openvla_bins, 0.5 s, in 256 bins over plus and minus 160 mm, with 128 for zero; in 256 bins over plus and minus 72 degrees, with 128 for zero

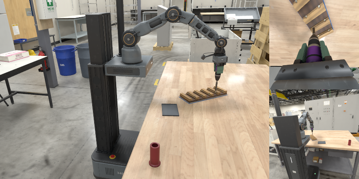R 550 -125 1401, 8 92 39, -2 -39 92, 36. Base. Camera 616, -3 -92 -38

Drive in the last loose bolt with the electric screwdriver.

128 134 128 128 128 128 68 128 128 128
